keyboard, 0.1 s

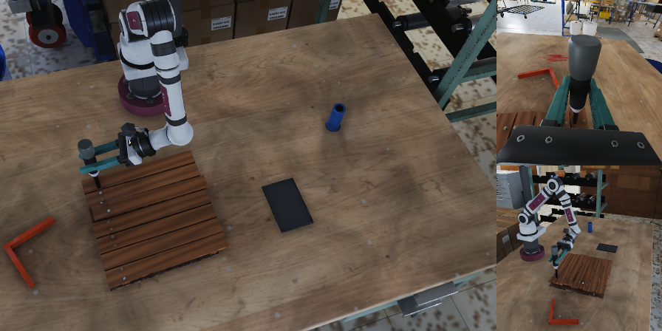R -312 1047 635, -93 31 -20, -21 0 98, 29. Camera 1210, 7 85 52, 100 -8 0

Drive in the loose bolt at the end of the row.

> r3 w1 x29
